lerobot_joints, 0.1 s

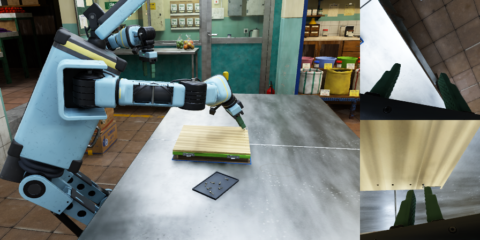R joints 113 16 -95 66 -120 65 -114, 721 -113 78, 51 -4 -86, 13 99 4, 17. L joints 147 66 -96 123 -70 99 -106, 399 302 267, 0 0 -100, -28 96 0, 66. Torso joints 372. Base. Camera 37 -1216 563, 31 89 -34, 94 -34 -3
{"right_j1.pos": 113.1, "right_j2.pos": 16.4, "right_j3.pos": -94.8, "right_j4.pos": 65.7, "right_j5.pos": -120.2, "right_j6.pos": 64.7, "right_j7.pos": -113.9, "right_grip.pos": 15, "left_j1.pos": 146.8, "left_j2.pos": 65.6, "left_j3.pos": -96.3, "left_j4.pos": 123.2, "left_j5.pos": -70.5, "left_j6.pos": 99.3, "left_j7.pos": -105.5, "left_grip.pos": 60, "t1.pos": 372.5, "forward.pos": 0.0, "left.pos": 0.0, "turn_left.pos": 0.0}

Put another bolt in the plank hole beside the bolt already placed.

{"right_j1.pos": 113.5, "right_j2.pos": 23.7, "right_j3.pos": -91.3, "right_j4.pos": 73.2, "right_j5.pos": -115.6, "right_j6.pos": 65.9, "right_j7.pos": -110.8, "right_grip.pos": 15, "left_j1.pos": 146.8, "left_j2.pos": 65.6, "left_j3.pos": -96.3, "left_j4.pos": 123.2, "left_j5.pos": -70.5, "left_j6.pos": 99.3, "left_j7.pos": -105.4, "left_grip.pos": 60, "t1.pos": 372.5, "forward.pos": 0.0, "left.pos": 0.0, "turn_left.pos": 0.0}
